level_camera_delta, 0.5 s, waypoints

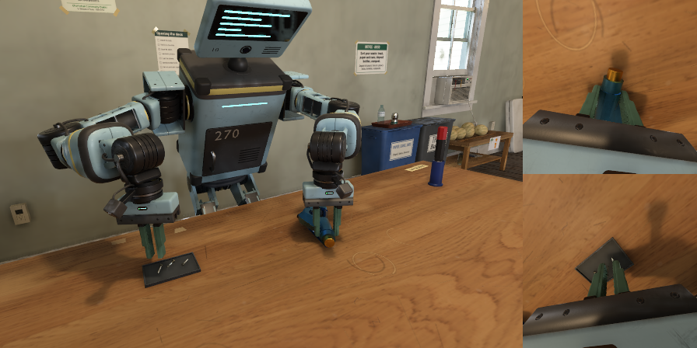R -234 323 539, 0 100 0, -100 0 2, 12. L 144 353 653, 0 100 0, -100 0 2, 35. Base. Camera 1143, -1 29 96, 100 5 0

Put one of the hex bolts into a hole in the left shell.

R501500500500500499500 L500501499500501500511 B500500500
